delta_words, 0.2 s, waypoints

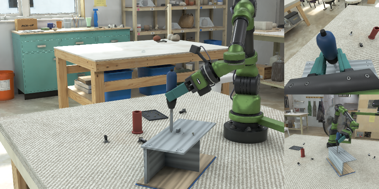R 89 293 1230, -80 53 28, 33 1 94, 33. Camera 540, 0 23 97, 100 2 0

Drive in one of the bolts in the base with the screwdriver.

R left 1 down 2 cw 1 close 33
